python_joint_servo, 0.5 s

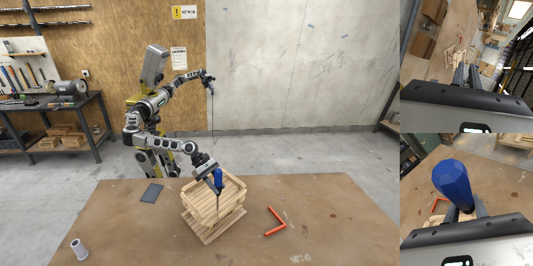R joints 103 62 -109 68 -119 44 -130, 635 -557 342, 70 -38 -61, -47 -88 0, 32. L joints 84 96 -61 120 -49 51 -119, 411 275 490, 59 -69 -42, 27 -32 91, 13. Torso joints 470. Base. Camera 739 -1111 944, -26 82 -51, 96 28 -4
right.servo_j([1.795, 1.090, -1.905, 1.179, -2.079, 0.768, -2.273])
right.gripper.move(0.032)
left.servo_j([1.473, 1.673, -1.058, 2.087, -0.862, 0.887, -2.079])
left.gripper.move(0.013)
torso.move(0.470)
base.move(0.000, 0.000, 0.000)

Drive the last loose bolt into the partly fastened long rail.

right.servo_j([1.781, 1.094, -1.907, 1.185, -2.095, 0.756, -2.255])
right.gripper.move(0.022)
left.servo_j([1.473, 1.675, -1.059, 2.088, -0.860, 0.887, -2.081])
